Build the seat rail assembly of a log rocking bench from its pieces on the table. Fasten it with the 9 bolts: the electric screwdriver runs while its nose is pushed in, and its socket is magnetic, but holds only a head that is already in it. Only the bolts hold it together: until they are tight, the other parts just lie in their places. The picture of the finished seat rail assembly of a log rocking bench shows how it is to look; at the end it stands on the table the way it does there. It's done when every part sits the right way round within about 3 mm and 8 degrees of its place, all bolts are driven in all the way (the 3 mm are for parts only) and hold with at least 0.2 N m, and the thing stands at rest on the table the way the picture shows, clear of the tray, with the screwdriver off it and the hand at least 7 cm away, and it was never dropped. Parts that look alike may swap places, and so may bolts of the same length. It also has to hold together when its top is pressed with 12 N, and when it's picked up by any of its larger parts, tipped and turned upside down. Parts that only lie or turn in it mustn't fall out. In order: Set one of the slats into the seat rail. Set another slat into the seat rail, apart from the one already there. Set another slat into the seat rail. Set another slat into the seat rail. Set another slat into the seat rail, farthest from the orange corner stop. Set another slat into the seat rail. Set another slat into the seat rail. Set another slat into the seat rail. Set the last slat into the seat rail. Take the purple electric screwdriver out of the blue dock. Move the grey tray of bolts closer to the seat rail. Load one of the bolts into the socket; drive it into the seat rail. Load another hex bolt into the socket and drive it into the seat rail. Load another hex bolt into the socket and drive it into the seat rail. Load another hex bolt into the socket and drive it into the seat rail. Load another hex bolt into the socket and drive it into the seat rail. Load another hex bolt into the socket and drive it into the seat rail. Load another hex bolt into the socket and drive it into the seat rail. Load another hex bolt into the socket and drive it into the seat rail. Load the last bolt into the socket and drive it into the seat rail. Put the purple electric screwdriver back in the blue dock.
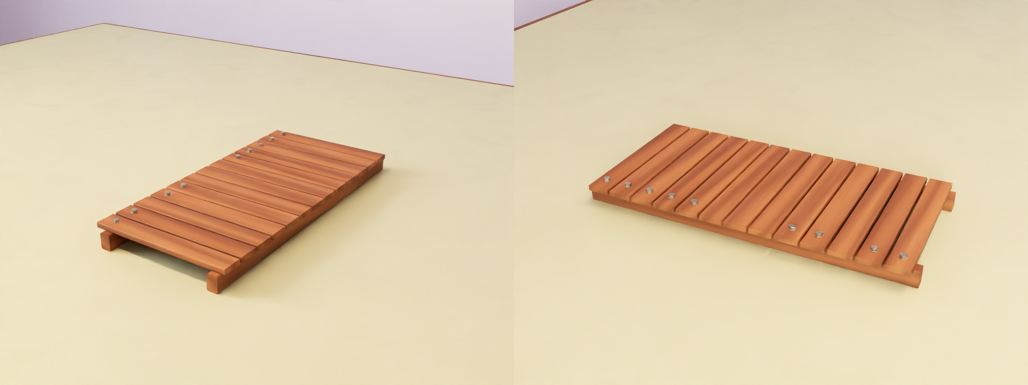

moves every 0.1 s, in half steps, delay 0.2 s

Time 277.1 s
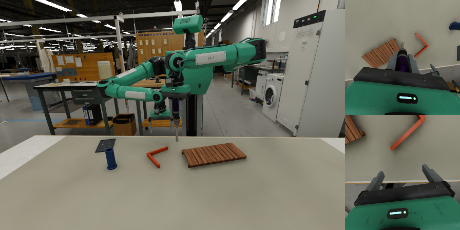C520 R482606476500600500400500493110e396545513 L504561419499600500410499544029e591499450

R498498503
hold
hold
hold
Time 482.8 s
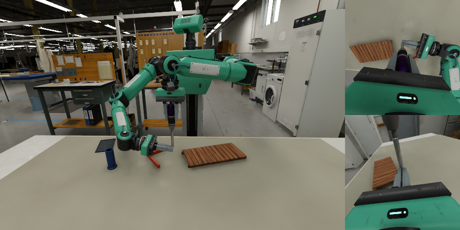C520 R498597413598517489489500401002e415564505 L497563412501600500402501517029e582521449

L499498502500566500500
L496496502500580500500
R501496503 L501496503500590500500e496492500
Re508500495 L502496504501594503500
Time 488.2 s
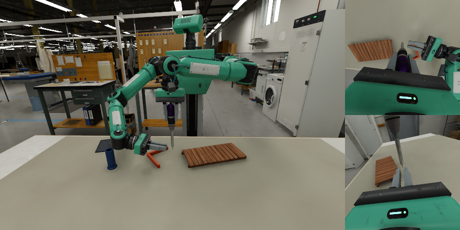C520 R488596414598516489489500401010e410562508 L497563412500600500401500510029e583520449

R541514537512492519500 L530506512497516501500
R559522549515488528500 L534514514500520500500
R567528558516486538500e496454476 L537518516500526500500
R573532564514488546500 L539520517500532500500
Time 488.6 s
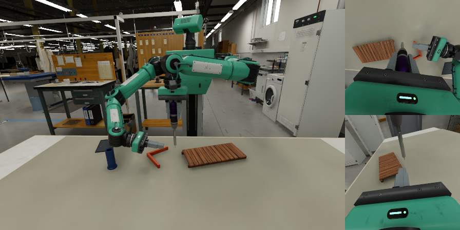C520 R489597418597524494493504400000e408560508 L501562414500600499402500517029e587520449

R571532563507492549500 L542522516500534500500
R571532563501496548500 L541524518500536500500
R571532560495502542500 L539526517500536500500
R570532558489506533500 L535528515502534501500
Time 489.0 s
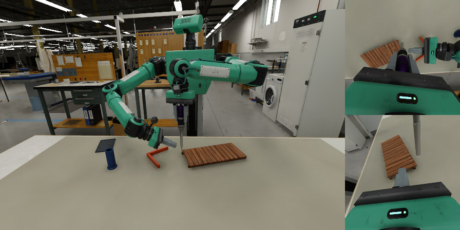C520 R505605432582557505498512401000e408545501 L510568417500600499409501542029e598525449

R562536548487506525500e528454463 L530530512503532499500
R548542537488506516500 L526530511501528498500
R528542522491504506500 L518530509500522500500
R514538511496502502500 L510528506500516500500
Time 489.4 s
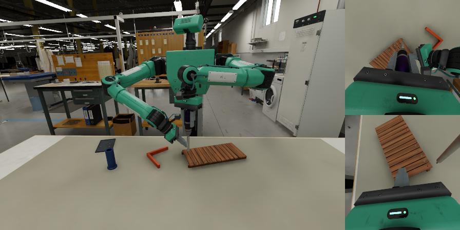C520 R519613443568573497493503400000e412536494 L517575420500600500422500563029e605529450

R502530504 L505526503500510500500
R499518502 L502524504
R499510502 L501518503
R501506503 L501512503
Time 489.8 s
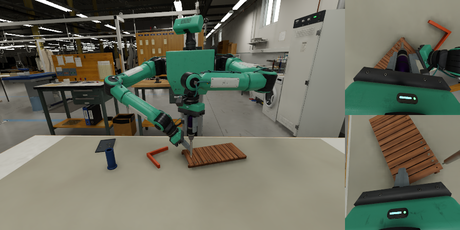C520 R521621445566575494491500400000e415538493 L519581420500600500429500571029e607532450

R501508503 L499506502
hold
R501510503
hold
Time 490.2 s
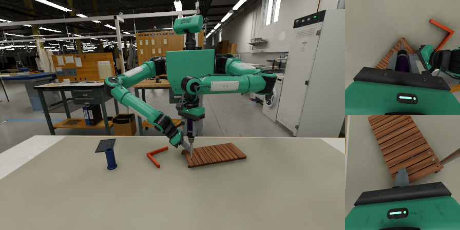C520 R521621445567574494491500400000e414539494 L518584421500600500429500571029e607533451

hold
hold
hold
L502496501
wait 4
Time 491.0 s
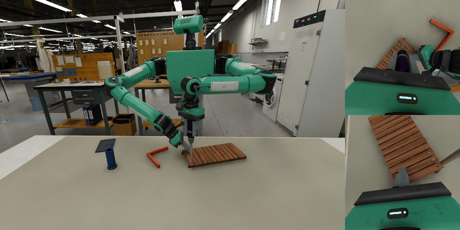C520 R521621445567574494491500400000e414539494 L518584421500600500429500571029e607533451

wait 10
L502498501
L500504500
L501510498
L501512498
L501508498
L500504500
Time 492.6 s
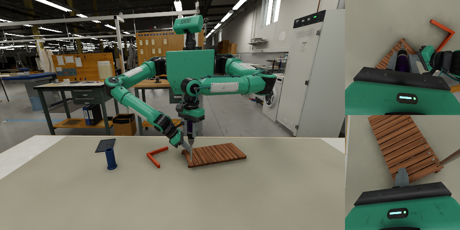C520 R521621445567574494491500400000e414539494 L519586420500600500429500570029e607534451

L501502503
hold
L502498501
hold
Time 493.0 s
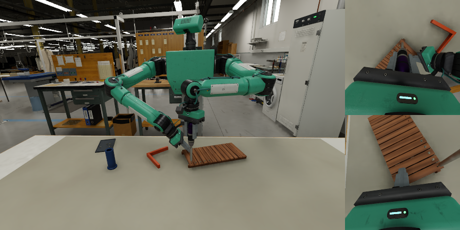C520 R521621445567574494491500400000e414539494 L518588420500600500429500571029e606535451

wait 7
L499500502
L499502502
L499502502
L502502501
hold
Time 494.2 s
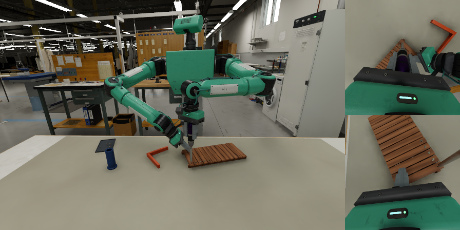C520 R521621445567574494491500400000e414539494 L518588420500600500429500571029e606535451

L502502501
L502504501
hold
L502506501
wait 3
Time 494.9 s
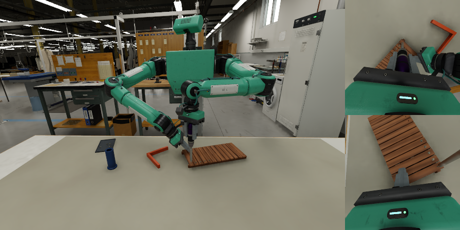C520 R521621445567574494491500400000e414539494 L518589420500600500429500571029e606536451

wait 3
L502500501
L502496501
L502494501
L502492501
hold
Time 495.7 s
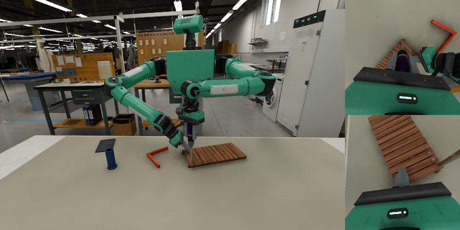C520 R521621445567574494491500400000e414539494 L518588420500600500429500571029e606536451

hold
hold
hold
hold
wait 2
